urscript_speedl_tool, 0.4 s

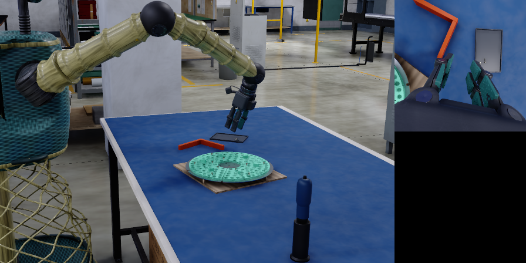R 154 549 2032, -29 94 21, 59 0 81, 40. Base. Camera 646, 0 27 96, 100 0 0

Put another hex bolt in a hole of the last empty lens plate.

speedl(in_tool([0.088, 0.142, 0.061, 0.22, 0.22, -0.49]), a=5)
rq_move(149)
set_base([0.000, 0.000, 0.000])
